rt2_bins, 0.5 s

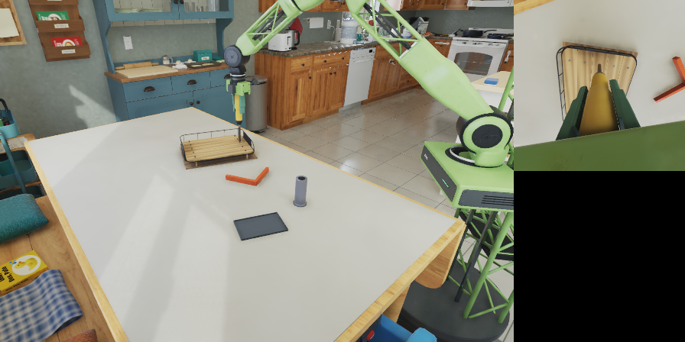R 948 -219 186, 0 -1 -100, -77 64 -1, 34. Base. Camera 638 1105 600, 15 -87 -47, -99 -17 -1

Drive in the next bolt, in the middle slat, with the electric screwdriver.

0 128 128 120 128 128 128 254 128 128 128
